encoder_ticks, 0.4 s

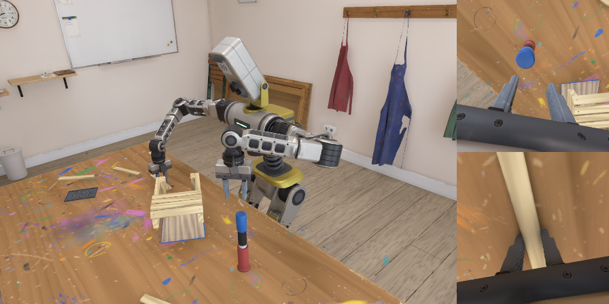R joints 81 73 -108 105 -100 65 -58, 379 -367 16, 0 0 -100, -100 -6 0, 27. L joints 121 71 -104 111 -75 102 -96, 380 332 283, 0 1 -100, 69 -72 0, 46. Torso joints 377. Base. Camera 879 1106 868, -48 -77 -42, -83 55 -6
2975,2874,816,3243,911,2792,1383,27,3430,2853,870,3306,1196,3205,953,46,377,0,0,2048

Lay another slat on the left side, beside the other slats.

3047,2917,874,3306,955,2911,1373,0,3430,2853,870,3306,1196,3205,953,46,377,0,0,2048
